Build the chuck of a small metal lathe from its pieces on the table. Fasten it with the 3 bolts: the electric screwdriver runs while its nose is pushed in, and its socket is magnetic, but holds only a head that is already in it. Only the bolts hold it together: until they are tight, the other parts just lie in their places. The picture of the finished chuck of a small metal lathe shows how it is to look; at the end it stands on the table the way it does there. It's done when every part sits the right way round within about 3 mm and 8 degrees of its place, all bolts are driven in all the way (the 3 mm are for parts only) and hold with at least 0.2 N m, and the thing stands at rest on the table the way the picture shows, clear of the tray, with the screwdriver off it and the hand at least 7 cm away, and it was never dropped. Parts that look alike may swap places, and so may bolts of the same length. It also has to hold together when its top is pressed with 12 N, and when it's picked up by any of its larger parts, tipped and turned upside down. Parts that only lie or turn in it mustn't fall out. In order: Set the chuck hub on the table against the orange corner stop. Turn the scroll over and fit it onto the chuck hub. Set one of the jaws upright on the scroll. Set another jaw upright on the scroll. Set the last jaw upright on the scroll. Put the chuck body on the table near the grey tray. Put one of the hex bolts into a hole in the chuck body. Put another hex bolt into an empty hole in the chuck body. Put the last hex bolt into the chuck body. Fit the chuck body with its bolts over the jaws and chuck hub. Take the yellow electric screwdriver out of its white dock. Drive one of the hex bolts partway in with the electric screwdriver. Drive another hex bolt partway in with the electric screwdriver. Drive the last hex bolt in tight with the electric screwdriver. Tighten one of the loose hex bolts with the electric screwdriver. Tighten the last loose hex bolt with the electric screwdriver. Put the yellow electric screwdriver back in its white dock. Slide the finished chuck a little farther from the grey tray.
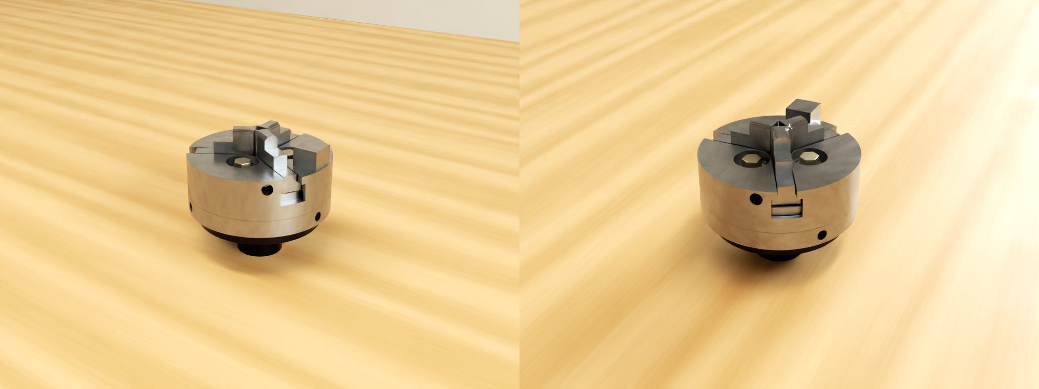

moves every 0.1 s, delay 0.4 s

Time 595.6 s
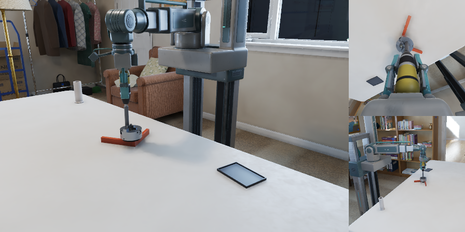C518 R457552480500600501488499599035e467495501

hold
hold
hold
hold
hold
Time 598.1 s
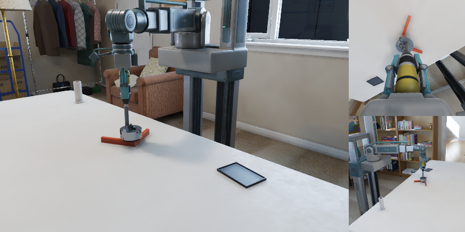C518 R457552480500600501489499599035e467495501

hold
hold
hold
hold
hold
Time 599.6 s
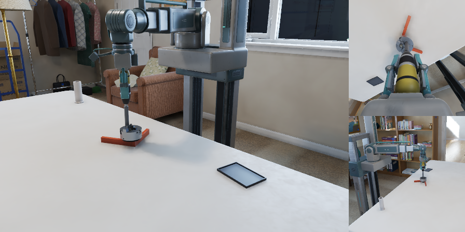C518 R457552480500600501489499599035e467495501

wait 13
R499511497
R500508498
R500504499
R501501501499500500500
R501498501
R501496501
R501498501
hold
hold
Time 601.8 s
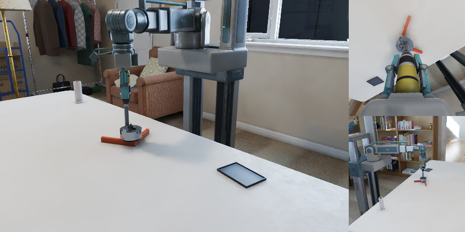C518 R457552480500600501489499599035e467495502

hold
hold
hold
hold
hold
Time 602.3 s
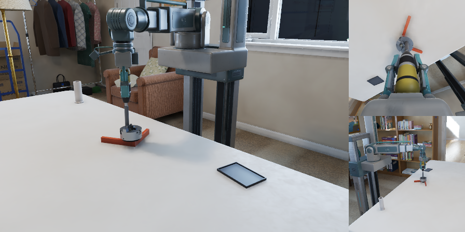C518 R457551480499600500489500599035e468494503

hold
hold
R500497500
R501495500
R500492500
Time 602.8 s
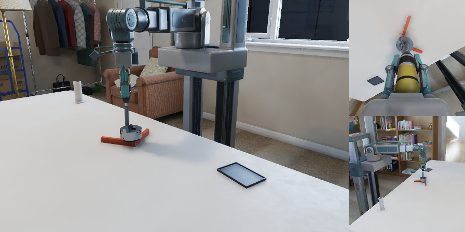C518 R457551480499600500489500599035e468494503

R500491500
R500491500
R500492499
R500492499
R500492499
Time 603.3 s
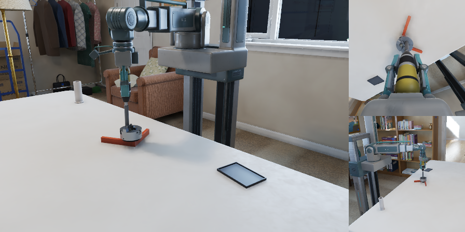C518 R457549480500600501489499599035e468493503

R500493499
R501493499
R502495498
R504496496
R504498495
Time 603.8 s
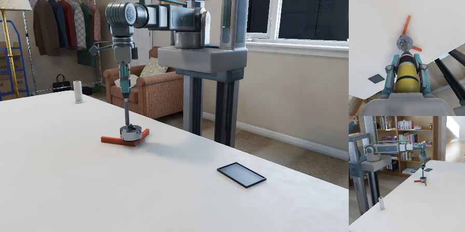C518 R457547480500600501489499599035e467490502

R505499495
R505500495
R504500494
R504499494
R503499494
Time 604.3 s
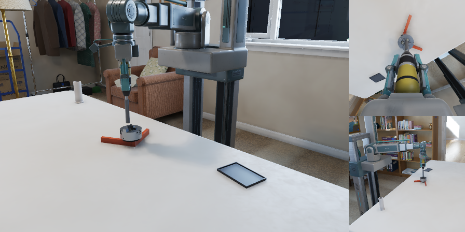C518 R458545478500600501489499599035e468489501

R504499494
R504500494
R503500495
hold
hold
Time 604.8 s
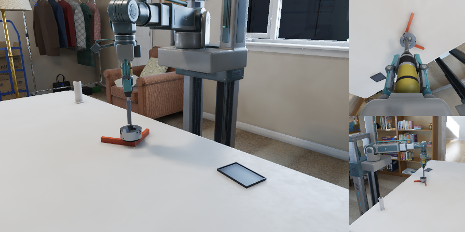C518 R460545476500600501489499599035e470489499

hold
hold
hold
hold
hold
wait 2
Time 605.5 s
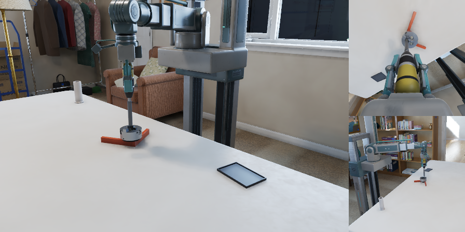C518 R461545475500600501489499599035e470489497

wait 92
R501502500
R501506500
R501508500
R500507500
R500505500
R500503500
R501503500
R501503500
R500503501
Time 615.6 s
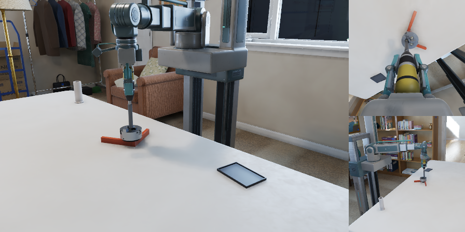C518 R461549475500600501489499599035e470492497

R499504501
R499505501
R499506500
R500505500
hold
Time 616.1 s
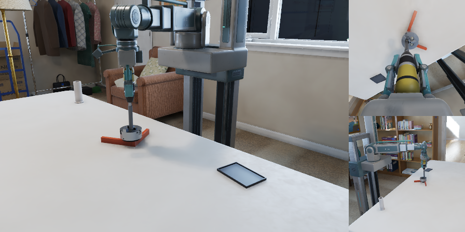C518 R461549475500600500489500599035e470493498

R500504501
hold
hold
hold
hold
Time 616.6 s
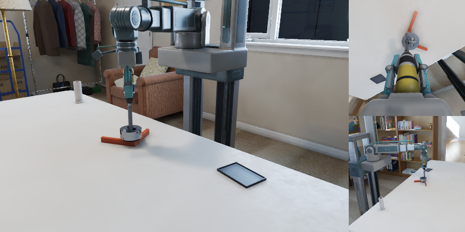C518 R461550475499600500489500599035e471493498

hold
hold
hold
R501503500
R501506500
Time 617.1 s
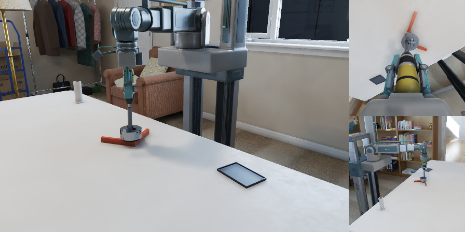C518 R461551475499600500489500599035e471494498

R501509500
R501511500
R500511501
R499512501
R497512501
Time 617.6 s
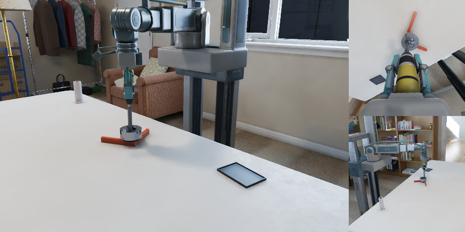C518 R461551475499600500489500599035e471494498

R496513501
R495513501
R494513501
R494513501
R494513501
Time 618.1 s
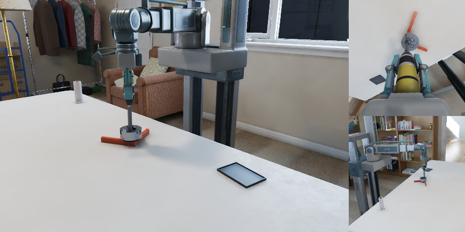C518 R460552475500600499489501599035e470495498

hold
R496513501
hold
R497513501
R496513501
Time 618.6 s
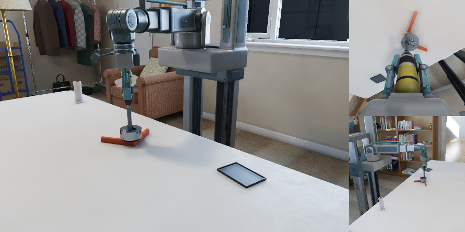C518 R459552475503600499489501599035e467495498

R496514501
hold
hold
R502513495
hold
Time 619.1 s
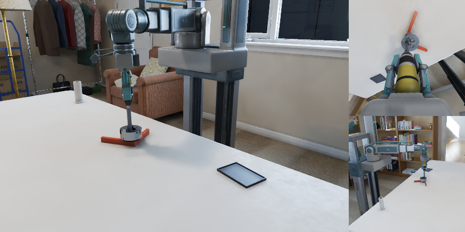C518 R458552476499600500488499599035e468495498

hold
hold
hold
hold
hold
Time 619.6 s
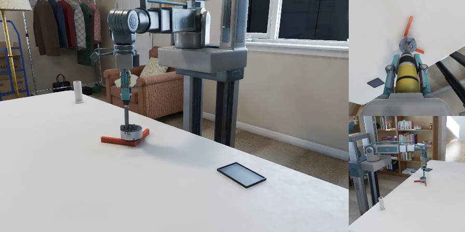C518 R458552477497600503489496599035e469495497

hold
hold
hold
hold
hold
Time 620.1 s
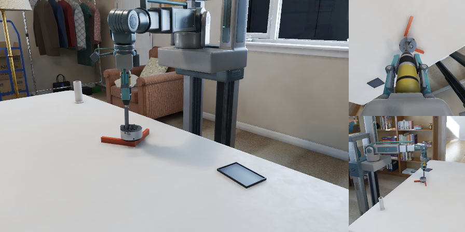C518 R458552477497600503489496599035e469495497

hold
hold
hold
hold
hold
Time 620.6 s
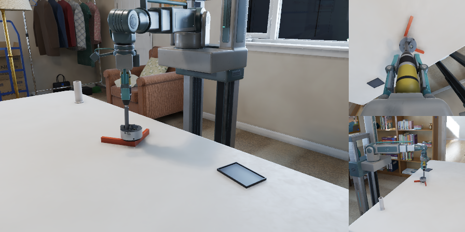C518 R458552477497600503489496599035e469495497

hold
hold
hold
hold
hold
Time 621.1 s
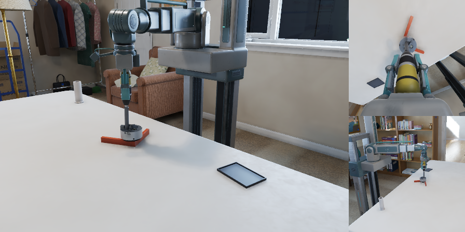C518 R458552477497600504489496599035e469495497

hold
hold
hold
hold
hold
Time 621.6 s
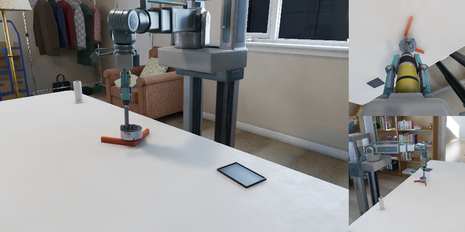C518 R458552477497600504489496599035e469495497

hold
hold
hold
hold
hold
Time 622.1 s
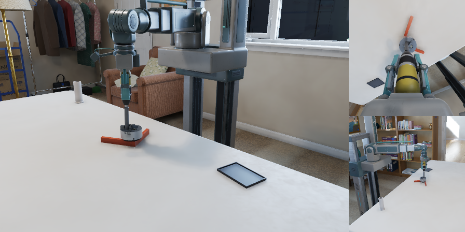C518 R458552477497600504489496599035e469495497

hold
hold
hold
hold
hold
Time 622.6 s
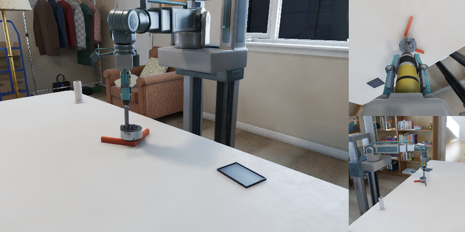C518 R458552477497600504489496599035e469495497

hold
hold
hold
hold
hold
